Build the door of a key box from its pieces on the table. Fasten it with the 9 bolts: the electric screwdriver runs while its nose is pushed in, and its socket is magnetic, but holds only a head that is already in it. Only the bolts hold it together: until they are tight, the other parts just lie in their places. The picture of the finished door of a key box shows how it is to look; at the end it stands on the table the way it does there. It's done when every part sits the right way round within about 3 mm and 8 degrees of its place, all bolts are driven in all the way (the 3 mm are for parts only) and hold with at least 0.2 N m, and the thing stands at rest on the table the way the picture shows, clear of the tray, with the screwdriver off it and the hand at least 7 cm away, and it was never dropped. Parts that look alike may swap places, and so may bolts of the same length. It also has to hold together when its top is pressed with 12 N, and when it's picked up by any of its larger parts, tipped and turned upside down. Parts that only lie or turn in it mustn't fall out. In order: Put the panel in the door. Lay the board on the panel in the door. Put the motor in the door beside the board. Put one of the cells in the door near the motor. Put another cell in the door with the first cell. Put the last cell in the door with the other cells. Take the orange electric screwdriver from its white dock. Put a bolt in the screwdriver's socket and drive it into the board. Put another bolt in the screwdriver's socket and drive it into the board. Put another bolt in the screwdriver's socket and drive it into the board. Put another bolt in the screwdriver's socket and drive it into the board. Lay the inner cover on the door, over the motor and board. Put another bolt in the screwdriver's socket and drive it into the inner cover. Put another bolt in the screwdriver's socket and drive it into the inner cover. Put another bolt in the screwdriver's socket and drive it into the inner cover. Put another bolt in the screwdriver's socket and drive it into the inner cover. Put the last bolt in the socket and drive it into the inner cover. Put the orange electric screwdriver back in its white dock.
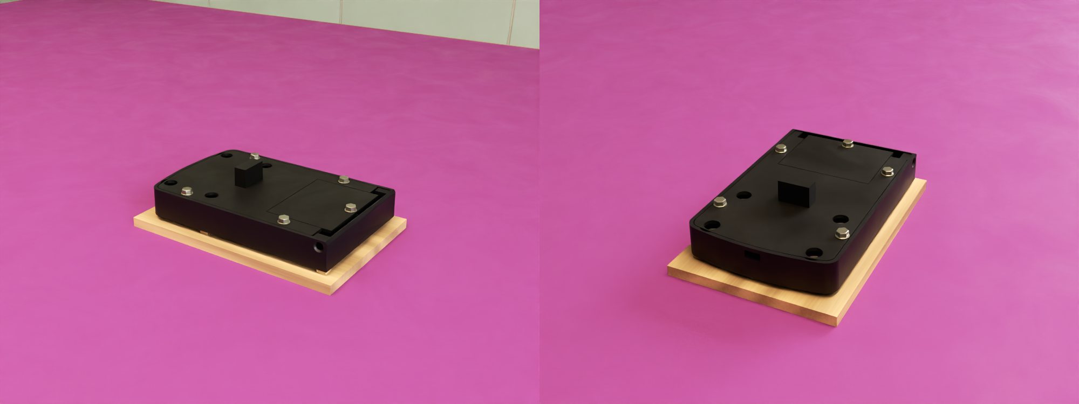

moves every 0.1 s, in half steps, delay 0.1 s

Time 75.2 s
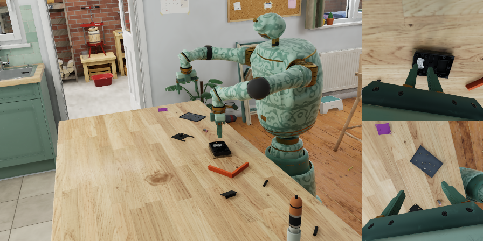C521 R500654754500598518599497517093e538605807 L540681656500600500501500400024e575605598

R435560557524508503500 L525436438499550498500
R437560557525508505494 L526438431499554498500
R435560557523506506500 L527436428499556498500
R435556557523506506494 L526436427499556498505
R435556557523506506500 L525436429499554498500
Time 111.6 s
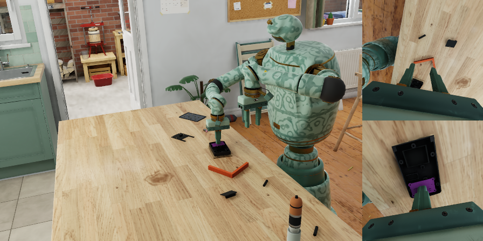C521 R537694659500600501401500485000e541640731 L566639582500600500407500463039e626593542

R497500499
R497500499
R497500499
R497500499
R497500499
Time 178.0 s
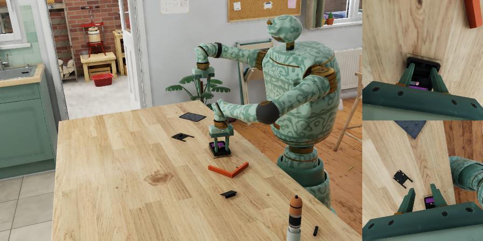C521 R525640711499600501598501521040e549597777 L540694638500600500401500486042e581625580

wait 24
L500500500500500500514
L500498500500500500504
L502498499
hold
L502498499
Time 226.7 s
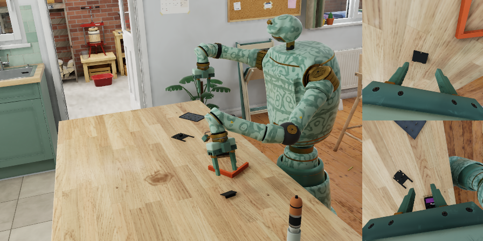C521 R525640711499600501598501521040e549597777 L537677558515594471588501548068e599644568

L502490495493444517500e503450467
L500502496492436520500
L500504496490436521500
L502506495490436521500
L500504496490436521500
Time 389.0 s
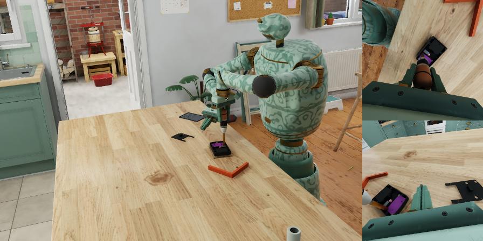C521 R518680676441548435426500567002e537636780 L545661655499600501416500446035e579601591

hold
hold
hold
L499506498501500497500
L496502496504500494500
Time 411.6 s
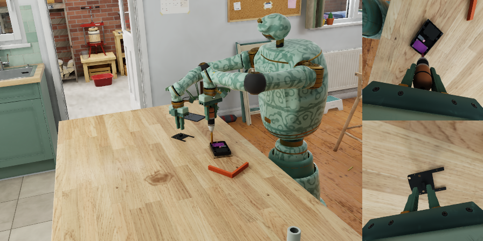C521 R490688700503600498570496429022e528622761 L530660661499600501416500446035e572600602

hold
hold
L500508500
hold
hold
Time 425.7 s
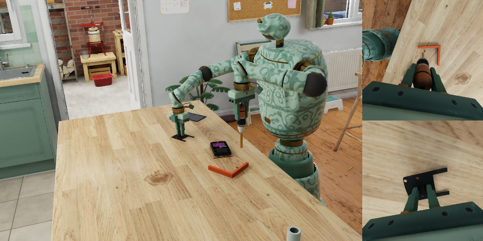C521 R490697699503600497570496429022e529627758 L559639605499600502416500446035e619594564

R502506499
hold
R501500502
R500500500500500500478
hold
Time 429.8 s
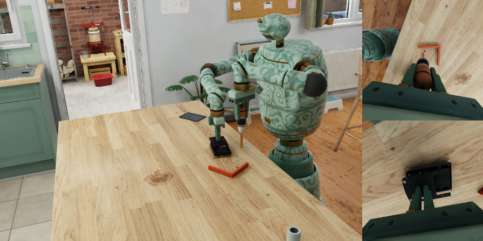C521 R538686653500600501514501401007e532616724 L559639605499600501416500446035e619594564

R500512500
R501506502
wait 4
R500498500
hold
hold
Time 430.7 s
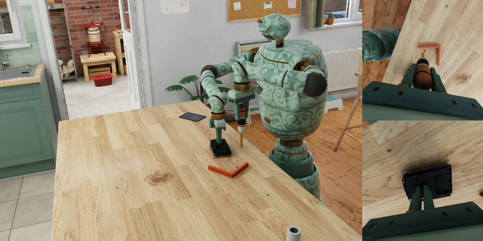C521 R538689652500600501513501401007e533618723 L559639605499600502416500446035e619594564

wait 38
R503500501499502498500
R506506499494504492500
R505508497489504488500
R504508498
R502506499
R502504499
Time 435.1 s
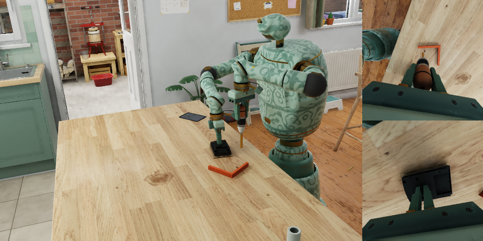C521 R539691652506600496511495401007e532621725 L559639605499600501416500446035e619594564

R501504502
hold
R499500503
R499498503
R499498503
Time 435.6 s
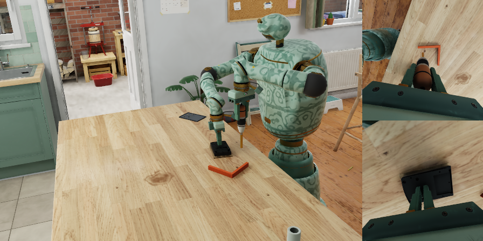C521 R539692652506600496511495401007e532621725 L559639605499600502416500446035e619594564

R499500503499500503500
R501502502501500506500
R501502502502502508500
R503502501503500505500
R503502501506500504500
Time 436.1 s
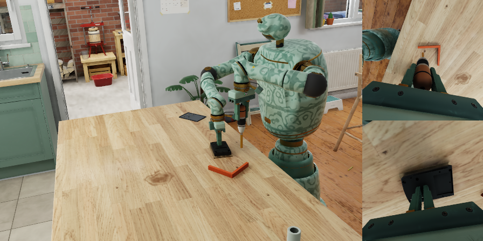C521 R539692652503600496510496401007e532621725 L559639605499600502416500446035e619594564

R503502501508500503500
hold
R501502502
hold
hold
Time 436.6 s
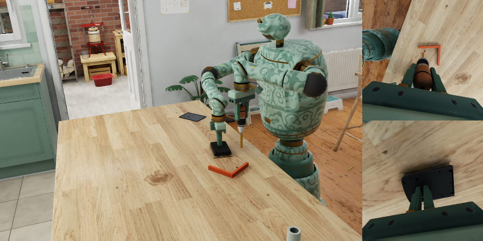C521 R539692652501600500511500401007e533620722 L559639605499600502416500446035e619594564

hold
hold
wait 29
R501502502500500500514
R501502502500500500506
hold
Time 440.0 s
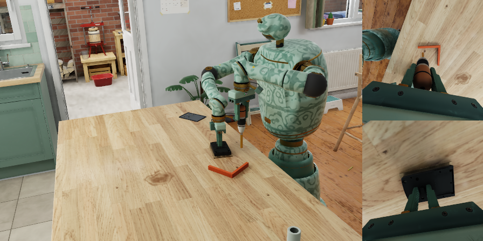C521 R539693652501600500511500401021e533620723 L559639605499600502416500446035e619594564

hold
hold
R502498499
hold
hold
hold
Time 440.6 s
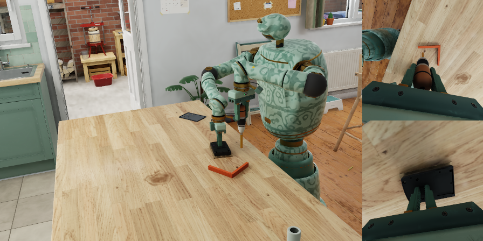C521 R539693652501600500511500401013e533620722 L559639605499600502416500446035e619594564

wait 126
R501498502500500500487
hold
hold
hold
hold
hold
hold
hold
hold
R500500500
hold
R500500500
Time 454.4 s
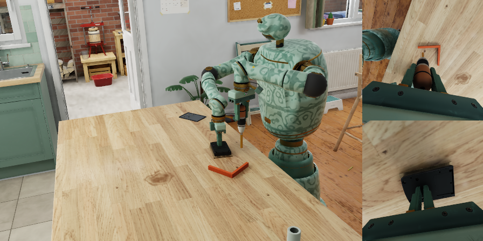C521 R539693652501600501510500401007e533620722 L559639605499600502416500446035e619594564

hold
R500500500
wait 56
R501500502500500500514
R501500502500500500506
hold
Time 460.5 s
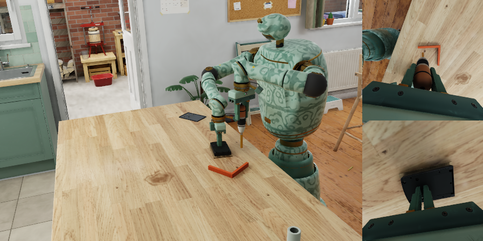C521 R539693652501600501511501401018e533620722 L559639605499600502416500446035e619594564

hold
hold
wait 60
R500494500
R500486500
R501472502
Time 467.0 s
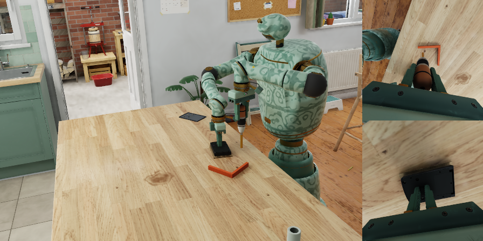C521 R539693652501600501511501401013e533620722 L559639605499600502416500446035e619594564

R501458502
R499446507500502500500
R498438519500506500500
R489452546500514500500
R476480577502524499500
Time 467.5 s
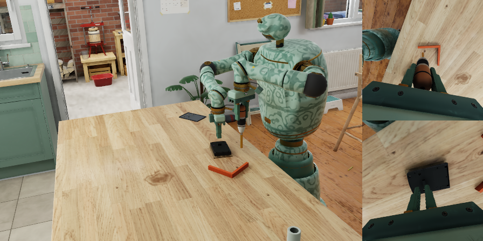C521 R538680654501600500508500400013e531612725 L559639605499600502416500446035e619594564

R467498595502532499500
R465504600502534499500
R468506601502532499500
R469506603500532500500
R467506604500532500500
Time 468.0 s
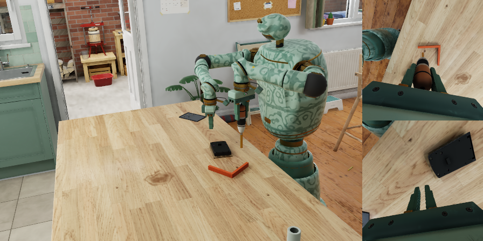C521 R530679678501600500481500402013e526607749 L559639605499600502416500446035e619594564

R467506599502532499500
R465506596502534499500
R467504595502532499500
R468502597502532499500
R467502595503532501500
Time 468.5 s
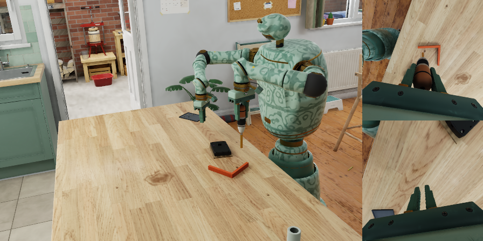C521 R520680705501600500452500412013e529606775 L559639605499600502416500446035e619594564

R467504595501532502500
R468506597500532500500
R467506599502532499500
R465506600503532501500
R465506596501532502500
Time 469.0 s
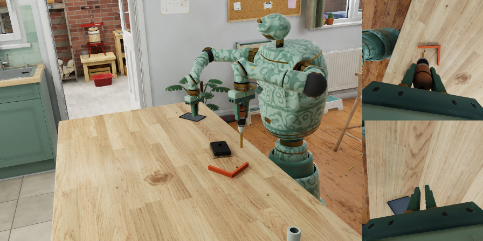C521 R510682732501600500427501431013e539606795 L559639605499600502416500446035e619594564

R470506596500532500500
R470504596500532500500
R466506598501532502500
R466508598503532501500
R468506597502530499500
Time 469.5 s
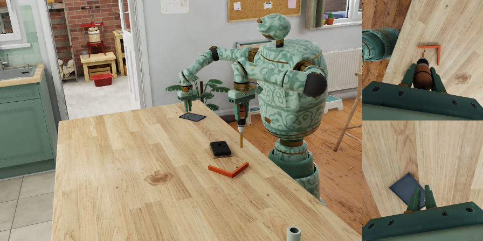C521 R501683759500600500410500457013e549607808 L559639605499600502416500446035e619594564

R473518581500526500500
R483538556501518502500
R492540529501508502500
R497528508501502502500
R502516499
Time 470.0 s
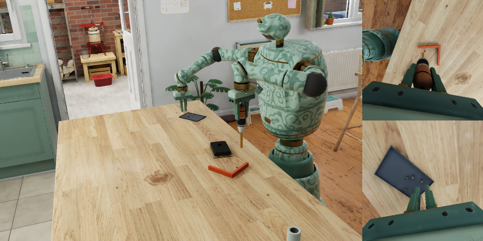C521 R494691777501600500403501476013e553610811 L559639605499600501416500446035e619594564

R502510499
R502504499500500500500
hold
hold
hold
hold
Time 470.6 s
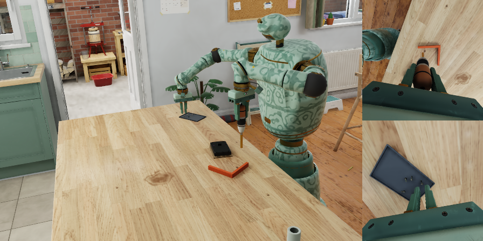C521 R494693777500600500403500476013e552611811 L559639605499600501416500446035e619594564

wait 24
R503506496
R504514489500500500503
R504518489
R502518495500500500495
R502514499
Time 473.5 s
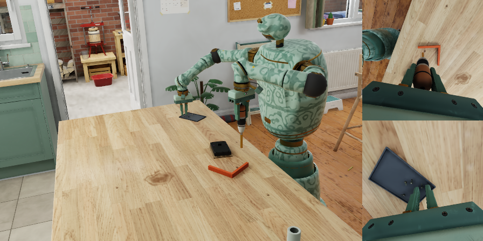C521 R495696775501600500403501476016e551612810 L559639605499600501416500446035e619594564

R502508499
R502506499
R501504502
R501502502
hold
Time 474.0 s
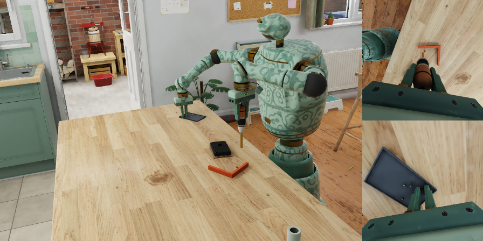C521 R495699775501600500403501476011e550613809 L559639605499600501416500446035e619594564

hold
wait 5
R502498499500500500489
hold
hold
hold
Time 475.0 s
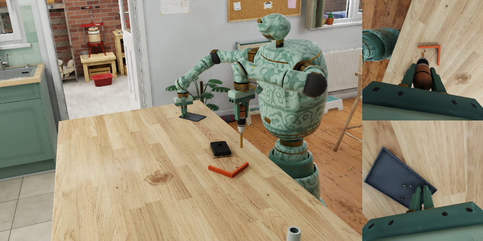C521 R495699775501600500403501476006e550613809 L559639605499600501416500446035e619594564

R501500502
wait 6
R502498504
R503498510
R504498516
R504500516
R504500512
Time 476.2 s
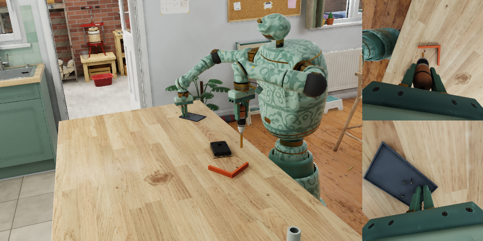C521 R495699777501600500403501476006e551613810 L559639605499600502416500446035e619594564

R502500504500500500514
R503498501500500500507
hold
hold
R500500500
hold
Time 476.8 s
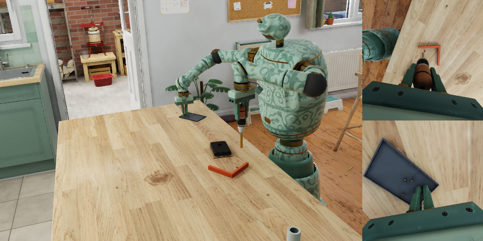C521 R496699778501600500403501476006e552613811 L559639605499600501416500446035e619594564

hold
hold
hold
R503498496496500500500
R502496490490500498500
R504496489489500496500
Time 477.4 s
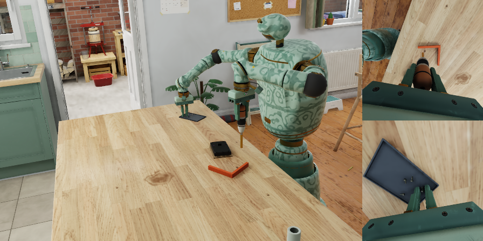C521 R496699778501600499403500476013e552613811 L559639605499600502416500446035e619594564

R504496489490500498500
R503496492491500500500
R502498495495500498500
hold
R502500499
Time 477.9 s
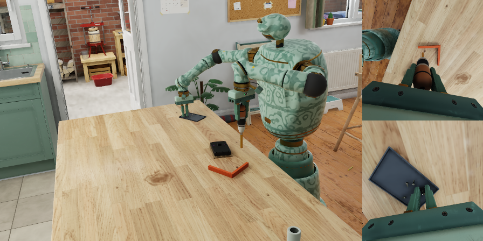C521 R496698775503600491403501476013e553613811 L559639605499600501416500446035e619594564

R502500499498500501500
hold
hold
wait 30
R503500501500498500500
R503500501500498500497
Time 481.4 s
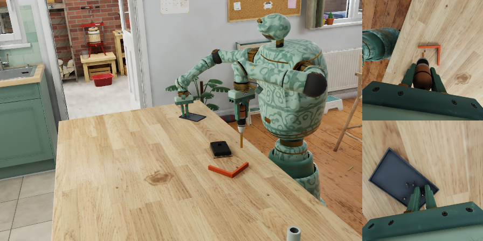C521 R496698775503599490403500476013e553613811 L559639605499600501416500446035e619594564

R502500499500498500506
R502502499
hold
R503500501500500500491
hold
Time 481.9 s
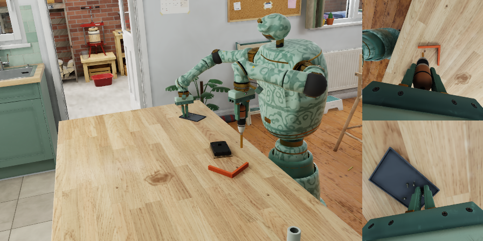C521 R496699775503599490403500474009e553613811 L559639605499600502416500446035e619594564

hold
hold
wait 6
R500496500
R500486500
R501468497500496500500
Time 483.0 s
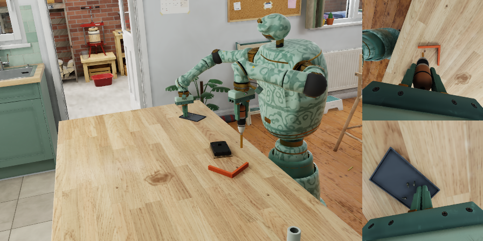C521 R497698775503599490403501474002e553613812 L559639605499600501416500446035e619594564

R504448489498490501500
R506446472495478503500
R511464447487456506500
R515482428484442508500e492494493
R516490420483436511500
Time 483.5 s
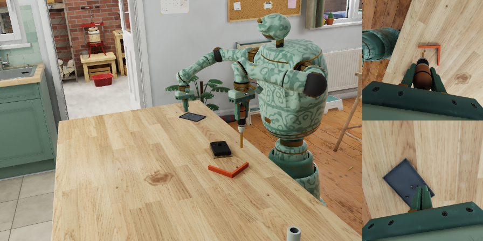C521 R498688766503599484413495451002e555611813 L559639605499600501416500446035e619594564

R516494420480436514500
R519496421480436514500
R517494422480436519500
R518494424481438521500
R518492424481440521500
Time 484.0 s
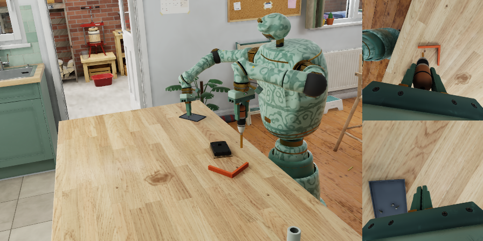C521 R503686744503595469459473413002e551612810 L559639605499600501416500446035e619594564

R518492424480438523500
R519492426482440527500 L497498504
R519492426481442530500e485508483 L491496513504500500500
R519492426481442530500 L480494528509500500500
R518490424482442531500 L467494546512500501500
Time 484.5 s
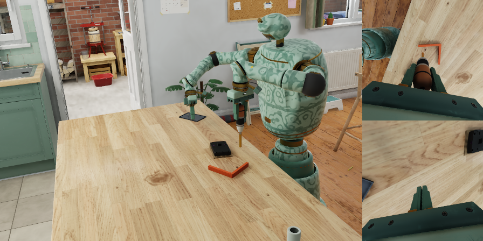C521 R508684723503589455522455413002e547615806 L557639607499600504416501446035e617594564

R516492425481442534500 L455494563516500501500
R515492423480444535500 L446492579521500501500
R513492424480446537500 L442488585523500502500
R514494426481448539500 L441488588524500503500
R516494425480448541500 L439486589526500503500
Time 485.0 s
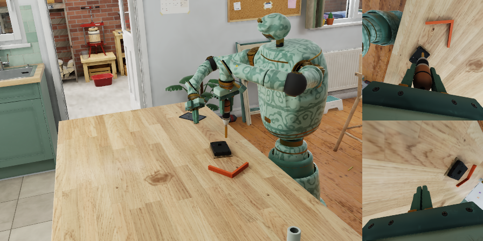C521 R513683702503581441575459449002e543621798 L543638626499598521416510447035e603594571

R516492425481450543500 L439488589525500501500
R517490427482452545500e483520466 L440492586523500502500
R516488429483456542500 L440498586521500503500
R513490437485464537500 L444508580517500503500
R509494460490476525500 L453516571
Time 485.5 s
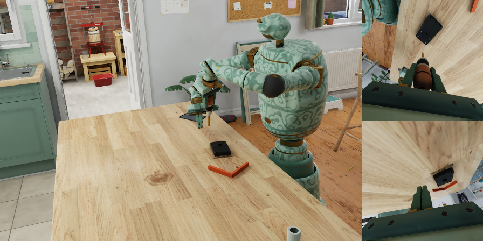C521 R517680681503571430599490495002e538628789 L525637650498591541415521451035e586599583

R507496479494488514500 L466518553
R504496491497494508500 L480512532
R503498496 L489506514
L495500507
hold
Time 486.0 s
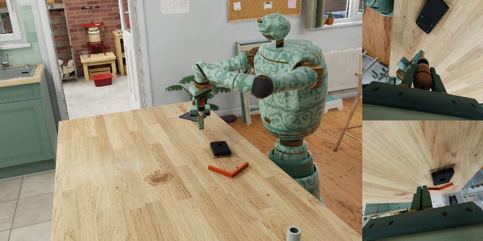C521 R518680677503568427600501504002e537630785 L518641660497590543415521451035e577602593

L501498502
hold
hold
L503496501502500499500
hold
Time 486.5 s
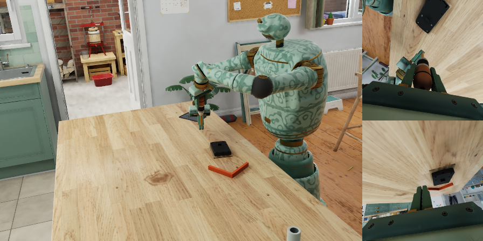C521 R518680677503568427600500504002e537630785 L518641660497590543415521451035e577602594

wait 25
L500498500
L502506499
L504512500
L504512500
L503508501
